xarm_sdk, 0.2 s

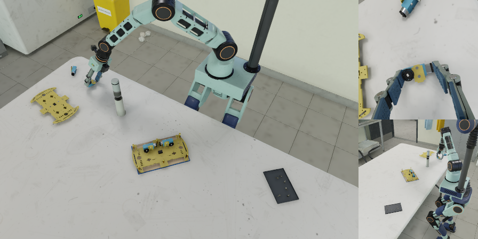R 373 -579 803, 18 -41 -89, -97 5 -22, 63. Base. Camera 1087 371 1830, -55 -31 -77, -52 85 3
arm.set_servo_cartesian([373.4, -579.0, 802.6, -166.0, -23.0, -98.6])
arm.set_gripper_position(390)
base.move(0.0, 0.0, 0.0)

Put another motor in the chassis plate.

arm.set_servo_cartesian([373.6, -574.0, 809.1, -161.1, -16.9, -103.1])
arm.set_gripper_position(319)
